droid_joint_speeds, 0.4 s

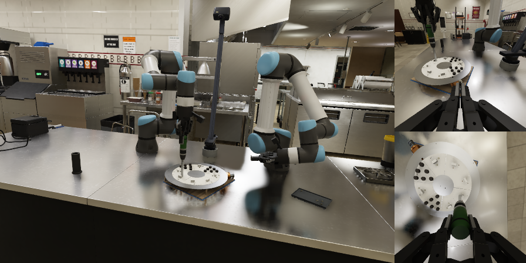R joints 28 8 98 107 91 -50, 472 -52 235, 1 -1 -100, 98 -21 1, 30. L joints -42 2 138 68 48 12, 347 283 136, -9 -97 -23, -100 9 0, 2. Camera 1476 231 532, -95 -21 -25, -23 97 5

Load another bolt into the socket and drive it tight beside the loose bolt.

[0.09, -0.01, -0.20, -0.21, 0.00, 0.09, 1.00, 0.00, 0.00, 0.00, 0.00, 0.00, 0.00, 1.00]
